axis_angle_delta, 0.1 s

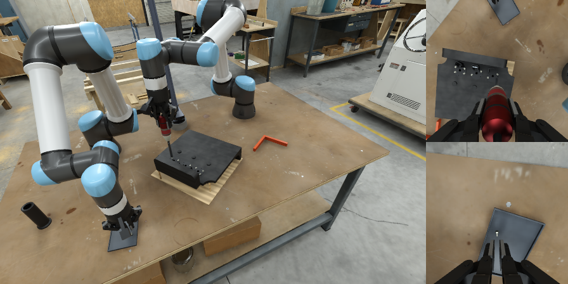R 579 -359 44, -10 -1 -99, 10 -100 0, 8. L 352 -128 273, 1 -3 -100, -72 -69 1, 37. Camera 1076 -218 724, -72 29 -63, 41 91 -5

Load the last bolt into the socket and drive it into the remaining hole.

right position: 0.2 0.0 -0.4; rotation: 0.00 0.00 1.00 1.0; gripper: 0.9
left position: 0.0 0.0 0.1; gripper: 2.7
